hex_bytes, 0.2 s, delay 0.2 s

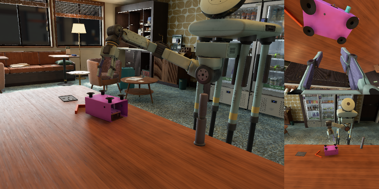R -190 177 1147, -17 88 -44, 93 0 -36, 54. Base. Camera 419, 1 24 97, 100 -2 0

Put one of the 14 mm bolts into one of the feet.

8008008008008008008DA80D667800
